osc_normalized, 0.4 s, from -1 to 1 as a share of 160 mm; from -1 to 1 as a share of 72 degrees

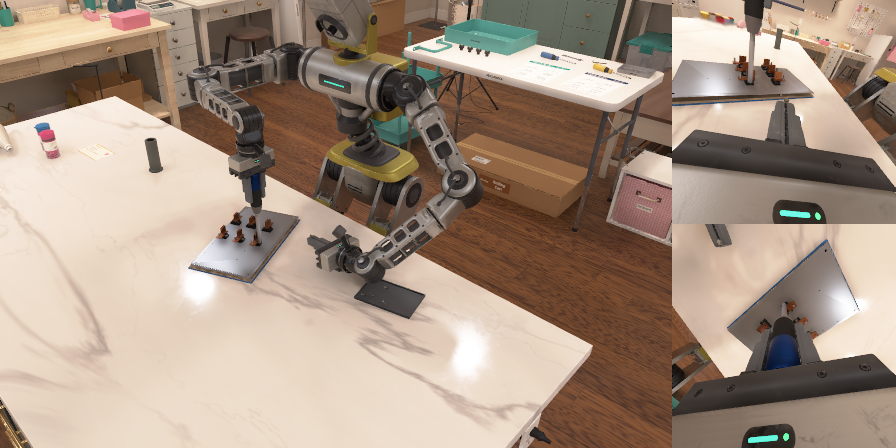R 424 6 930, 1 2 -100, 100 -5 0, 31. L 360 149 818, -9 -99 -13, -100 9 0, 2. Base. Camera 1246 1035 1683, -62 -56 -54, -67 74 0

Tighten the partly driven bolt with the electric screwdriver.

[0.003, 0.002, 0.012, 0.000, 0.000, 0.000, 1.00, 0.000, 0.000, 0.000, 0.000, 0.000, 0.000, 0.99, 0.000, 0.000, 0.000]
